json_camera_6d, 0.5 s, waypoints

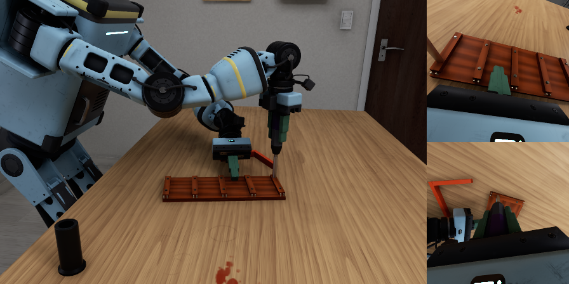R 171 -17 960, 0 94 33, 54 28 -79, 30. L 59 93 996, 6 75 -66, -100 2 -7, 0. Base. Camera 431, 1 -95 -32
{"right": {"position": [0.171, -0.017, 0.960], "rotation": [0.841, -0.174, 0.513, 0.542, 0.278, -0.794], "gripper": 0.030}, "left": {"position": [0.059, 0.093, 0.996], "rotation": [0.038, -0.660, -0.750, -0.998, 0.019, -0.067], "gripper": 0.000}, "base": [0.000, 0.000, 0.000]}

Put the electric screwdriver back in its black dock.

{"right": {"position": [0.173, -0.023, 0.957], "rotation": [0.839, -0.168, 0.518, 0.544, 0.272, -0.793], "gripper": 0.000}, "left": {"position": [0.058, 0.107, 1.003], "rotation": [0.046, -0.633, -0.773, -0.998, 0.011, -0.068], "gripper": 0.000}, "base": [0.000, 0.000, 0.000]}
